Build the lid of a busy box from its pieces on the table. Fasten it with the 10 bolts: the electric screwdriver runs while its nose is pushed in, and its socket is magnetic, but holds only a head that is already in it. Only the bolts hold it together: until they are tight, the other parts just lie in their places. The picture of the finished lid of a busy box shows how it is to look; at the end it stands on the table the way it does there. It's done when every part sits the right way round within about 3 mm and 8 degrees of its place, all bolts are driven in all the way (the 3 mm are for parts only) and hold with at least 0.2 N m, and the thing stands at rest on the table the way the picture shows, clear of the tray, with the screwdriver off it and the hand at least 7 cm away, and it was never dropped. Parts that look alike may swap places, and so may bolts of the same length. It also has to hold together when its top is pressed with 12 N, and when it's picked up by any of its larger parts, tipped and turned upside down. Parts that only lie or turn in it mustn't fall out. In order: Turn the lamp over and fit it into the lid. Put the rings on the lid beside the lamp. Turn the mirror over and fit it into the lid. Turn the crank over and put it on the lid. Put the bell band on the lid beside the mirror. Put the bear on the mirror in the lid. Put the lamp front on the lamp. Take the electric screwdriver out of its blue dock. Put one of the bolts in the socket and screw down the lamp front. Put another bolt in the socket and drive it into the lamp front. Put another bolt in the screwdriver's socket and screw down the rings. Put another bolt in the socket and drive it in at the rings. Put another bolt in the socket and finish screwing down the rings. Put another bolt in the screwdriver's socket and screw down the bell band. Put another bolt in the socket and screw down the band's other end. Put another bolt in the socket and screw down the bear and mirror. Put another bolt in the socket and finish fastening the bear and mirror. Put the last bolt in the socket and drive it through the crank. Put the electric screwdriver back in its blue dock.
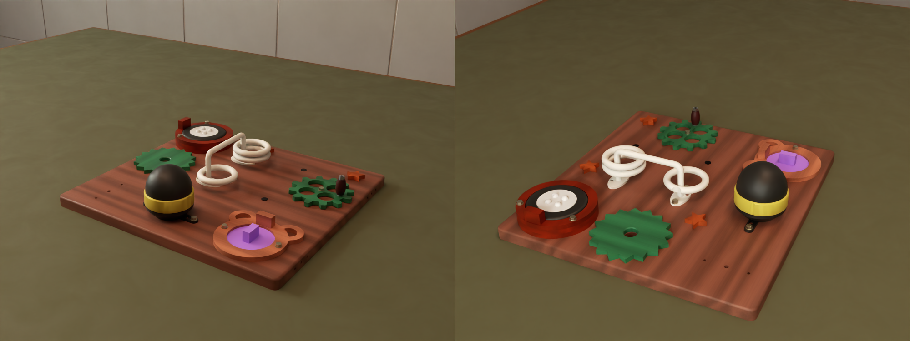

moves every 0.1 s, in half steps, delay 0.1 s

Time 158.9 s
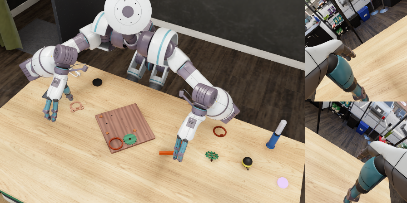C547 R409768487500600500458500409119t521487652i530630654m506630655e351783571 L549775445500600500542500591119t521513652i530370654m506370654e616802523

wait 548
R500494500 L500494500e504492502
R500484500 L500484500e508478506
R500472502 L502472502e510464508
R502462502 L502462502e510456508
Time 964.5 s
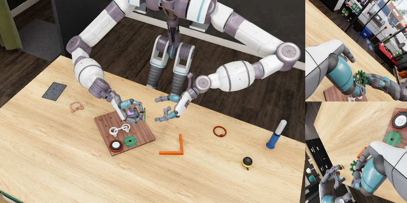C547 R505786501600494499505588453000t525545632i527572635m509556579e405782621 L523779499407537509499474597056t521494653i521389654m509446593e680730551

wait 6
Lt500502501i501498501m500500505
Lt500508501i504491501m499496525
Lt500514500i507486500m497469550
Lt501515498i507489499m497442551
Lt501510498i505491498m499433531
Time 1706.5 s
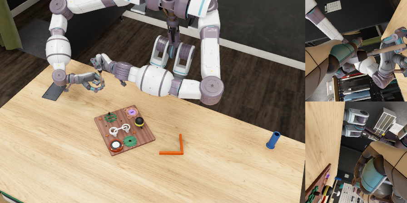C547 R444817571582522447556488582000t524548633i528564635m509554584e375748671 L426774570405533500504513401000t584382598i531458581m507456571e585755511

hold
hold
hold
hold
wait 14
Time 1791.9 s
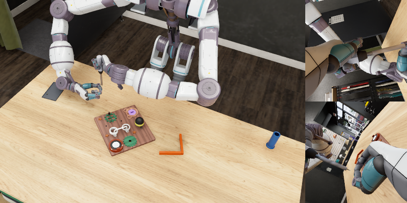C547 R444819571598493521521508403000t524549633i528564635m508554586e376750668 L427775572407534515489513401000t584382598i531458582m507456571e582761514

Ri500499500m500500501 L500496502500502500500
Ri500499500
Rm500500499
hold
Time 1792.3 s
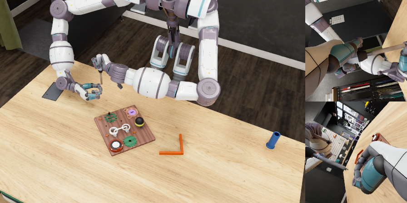C547 R444819571598493521521508403000t524549633i528564635m509554587e376750668 L427774572407533515488513402000t584382598i531458582m507456571e582760514

hold
hold
hold
hold
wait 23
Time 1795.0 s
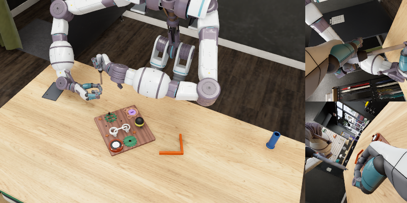C547 R444819571598493521521508403000t524549633i528564635m509554587e376750668 L427774573407533515488513402000t584382598i531458582m507456571e582760514

hold
hold
hold
hold
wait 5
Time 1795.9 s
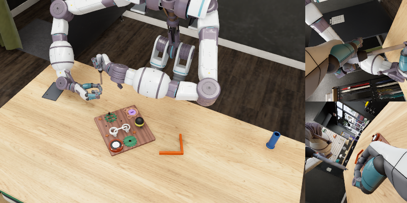C547 R444819571598493521521508403000t524549633i528564635m509554587e376750668 L427774573407533515488513402000t584382598i531458582m507456571e582760514

hold
hold
hold
hold
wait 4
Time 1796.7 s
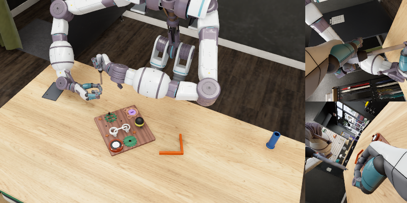C547 R444819571598493521521508403000t524549633i528564635m509554587e376750668 L427774573407533515488513402000t584382598i531458582m507456571e582760514

hold
hold
hold
hold
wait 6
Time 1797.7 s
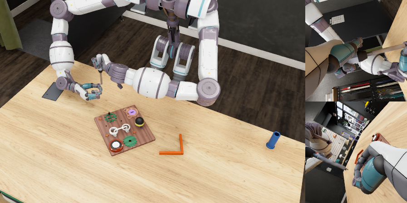C547 R444819571598493521521508403000t524549633i528564635m509554587e376750668 L427774573407533515488513402000t584382598i531458582m507456571e582760514

hold
hold
hold
hold
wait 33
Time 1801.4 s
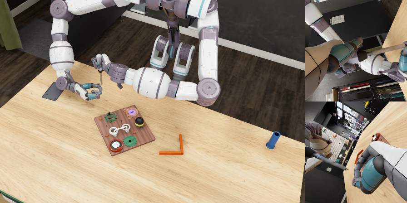C547 R444819571598493521521508403000t524549633i528564635m509554587e376750668 L427774573407533515488513402000t584382598i531458582m507456571e582760514

hold
hold
hold
hold
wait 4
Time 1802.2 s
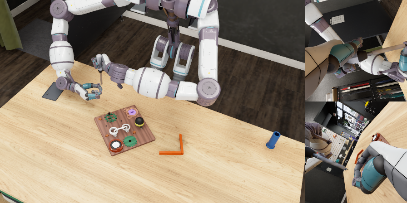C547 R444819571598493521521508403000t524549633i528564635m509554587e376750668 L427774573407533515488513402000t584382598i531458582m507456571e582760514

hold
hold
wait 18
L502498498
R494502500 L510496496
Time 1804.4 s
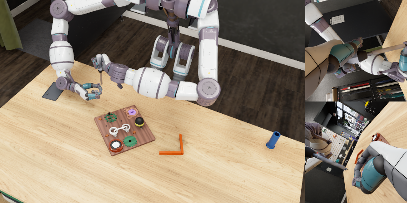C547 R444819571598493521521508403000t524549633i528564635m509554587e376750668 L427774573407533515488513402000t584382598i531458582m507456571e582760514

R488504498 L520494491
R478506495500498502500 L543492483
R466506493498496506500 L561492474500502498500
R446500496493494518500t500499500i499502500m500500501 L577498467500510498500
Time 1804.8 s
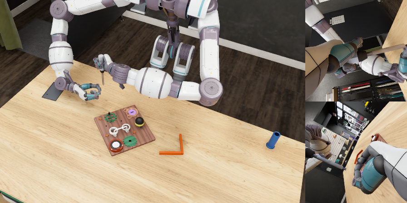C547 R440820570597494522522508403000t524549633i528564635m509554587e376750667 L433773570407533515488513401000t584382598i531458582m507456571e590759513

R428492502487490528500t500495500i499508500m500500503 L581510461500520500500
R416488509485486533500t500492500i499511500m500500506 L582522457500528500500
R412490511485486533500m500500504 L578530457500534498500
R411490513483486533500m500500503 L576532457500538498500
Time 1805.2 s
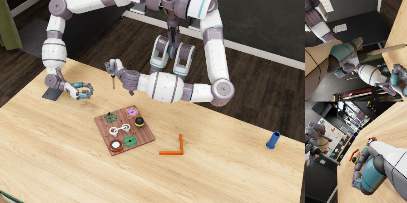C547 R426819571595514528528505404000t524543633i527573635m509554591e374743668 L450776563410533528474512404000t584382598i531458582m507456571e601762516

R412492513483486533500 L577536459500538498500
R412494511485486533500e492466498 L577536461500538498500
R414492509485484533500 L577534463500538498500
R414490509485484535500 L573534465500538498500
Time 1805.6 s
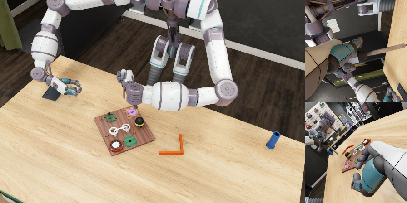C547 R407819574586539533536501407003t524541633i527575635m509554593e372737668 L466783555420533551451513414000t584382598i531458582m507456571e604763517

R414490511483486535500 L567536466500534498500
R416494511483486533500 L555542472498526498500
R417498513485486533500 L543548479498518498500
R419498513485484533500 L528552487498512498500
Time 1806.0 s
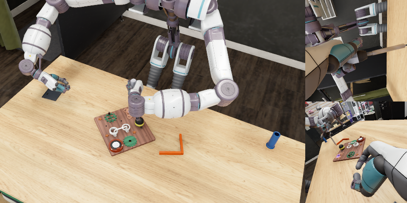C547 R389819576570562535544500410003t524541633i527575635m509554593e371732670 L480791550432533566434512426000t584382598i531458582m507456571e605763517

R417496513485484535500 L518554491
R420498511483486535500 L512548496
R424502511483486533500 L508536496
R433512514483486533500 L504522498
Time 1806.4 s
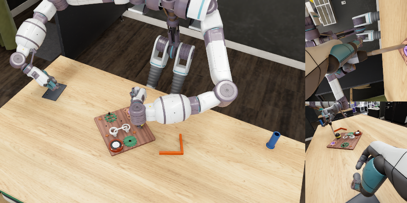C547 R373819579552579533552502415003t524541633i527575635m509554593e371729671 L484800548434533568432513428000t584382598i531458582m507456571e605766518

R442524512481486533500e498486512 L502516498
R450542510479486531500
R460554511479486529500
R472564511479486527500
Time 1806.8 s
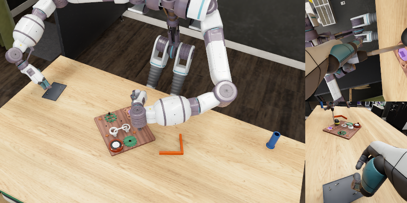C547 R359824581530592526559503420003t524541633i527575635m509554593e371727674 L484804548435533568432513428000t584382598i531458582m507456571e604767519

R478562509479488525500
R484554505481490519500
R488544506485492516500
R492532504490494512500
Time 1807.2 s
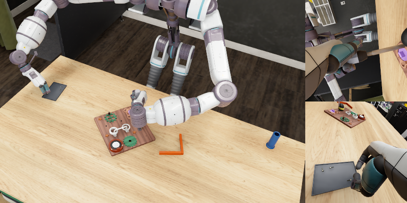C547 R353838582511599513566502425003t524541633i527575635m509554593e371730677 L484804548435533568432513428000t584382598i531458582m507456571e604767519

R494518502494496508500 L500500500
R498508502496498504500
hold
hold
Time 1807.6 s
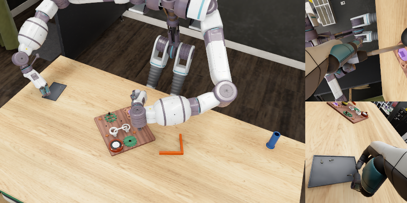C547 R352842582506599509568502427003t524541633i527575635m509554593e371730678 L484804548435533568432513428000t584382598i531458582m507456571e604767519

hold
hold
hold
hold
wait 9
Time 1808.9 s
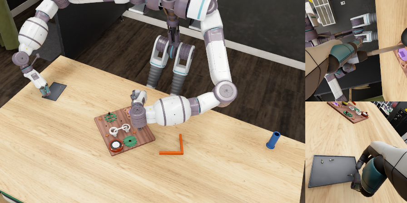C547 R352842582506599509568502427003t524541633i527575635m509554593e371730679 L484804548435533568432513428000t584382598i531458582m507456571e604767519

hold
hold
hold
hold
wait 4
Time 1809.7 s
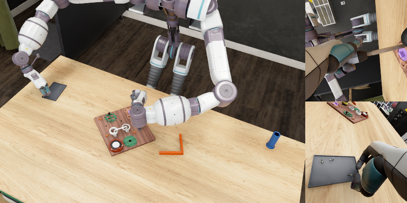C547 R352842582506599509568502427003t524541633i527575635m509554593e371730679 L484804548435533568432513428000t584382598i531458582m507456571e604767519

hold
hold
hold
hold
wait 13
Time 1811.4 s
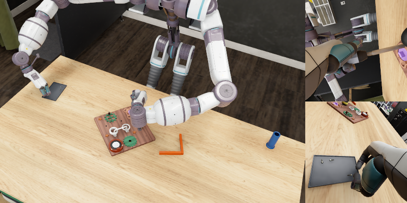C547 R352842582506599509568502427003t524541633i527575635m509554593e371730679 L484804548435533568432513428000t584382598i531458582m507456571e604767519

hold
hold
hold
hold
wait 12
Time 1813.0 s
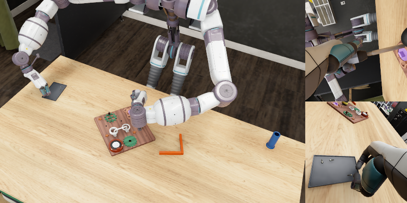C547 R352842582506599509568502427003t524541633i527575635m509554593e371730679 L484804548435533568432513428000t584382598i531458582m507456571e604767519

hold
hold
hold
hold
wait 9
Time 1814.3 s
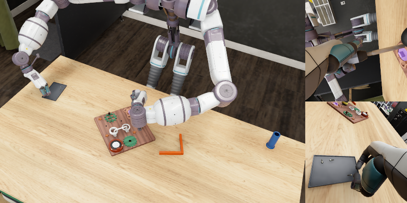C547 R352842582506599509568502427003t524541633i527575635m509554593e371730679 L484804548435533568432513428000t584382598i531458582m507456571e604767519

hold
hold
hold
hold
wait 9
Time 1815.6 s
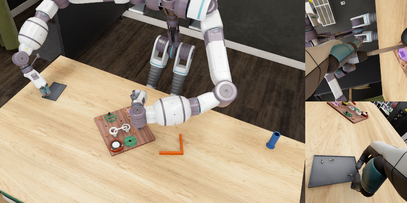C547 R352842582506599509568502427003t524541633i527575635m509554593e371730679 L484804548435533568432513428000t584382598i531458582m507456571e604767519

hold
hold
hold
hold
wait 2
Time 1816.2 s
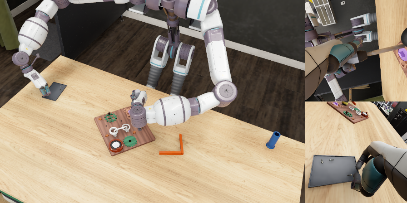C547 R352842582506599509568502427003t524541633i527575635m509554593e371730679 L484804548435533568432513428000t584382598i531458582m507456571e604767519

hold
hold
hold
hold
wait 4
